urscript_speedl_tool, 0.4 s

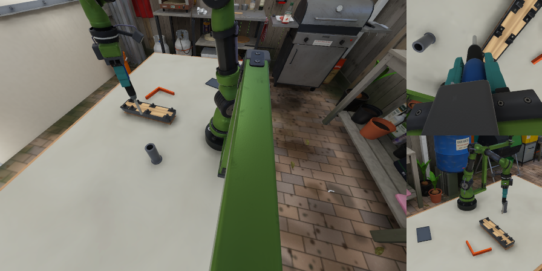R -285 261 463, -5 100 -2, -39 0 92, 35. Camera 540, 0 78 62, 100 0 0

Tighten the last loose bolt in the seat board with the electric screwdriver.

speedl(in_tool([0.002, 0.223, 0.039, 0.00, 0.00, 0.00]), a=5)
rq_move(255)
